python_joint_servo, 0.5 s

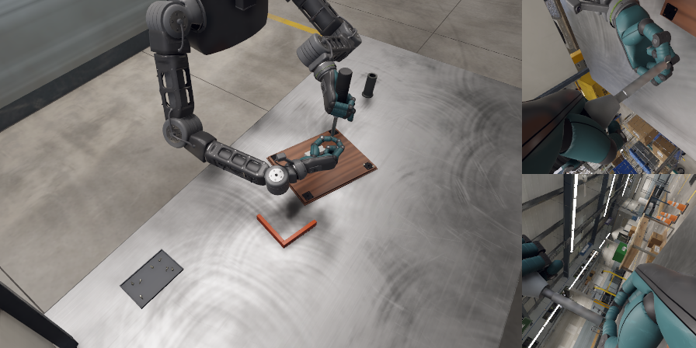R joints 16 19 -20 79 128 -57 -2, 538 -62 183, -30 92 24, 95 30 2, 0, tips 17 38 106, 19 51 107, 6 45 63, -10 43 56. L joints 54 12 -62 106 3 -76 -43, 598 -53 305, 91 33 -24, -24 91 33, 0, tips 36 -63 103, 19 -35 73, 5 -34 72, -9 -30 68. Torso joints 331. Base. Camera 936 -801 962, -45 47 -76, 72 69 0
right.servo_j([0.281, 0.339, -0.345, 1.383, 2.230, -0.987, -0.029])
right.gripper.move(0.000)
right.move_thumb(0.017, 0.038, 0.106)
right.move_index(0.019, 0.051, 0.107)
right.move_middle(0.006, 0.045, 0.063)
right.move_ring(-0.010, 0.043, 0.056)
left.servo_j([0.942, 0.206, -1.083, 1.858, 0.050, -1.323, -0.757])
left.gripper.move(0.000)
left.move_thumb(0.036, -0.063, 0.103)
left.move_index(0.019, -0.035, 0.073)
left.move_middle(0.005, -0.034, 0.072)
left.move_ring(-0.009, -0.030, 0.068)
torso.move(0.331)
base.move(0.000, 0.000, 0.000)

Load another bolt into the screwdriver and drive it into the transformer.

right.servo_j([0.282, 0.340, -0.345, 1.384, 2.231, -0.986, -0.027])
right.move_thumb(0.018, 0.043, 0.103)
right.move_index(0.020, 0.047, 0.105)
right.move_middle(0.006, 0.045, 0.062)
left.servo_j([0.950, 0.163, -1.085, 1.834, -0.013, -1.417, -0.708])
left.move_thumb(0.034, -0.074, 0.096)
left.move_index(0.021, -0.043, 0.053)
left.move_middle(0.006, -0.043, 0.053)
left.move_ring(-0.009, -0.042, 0.048)
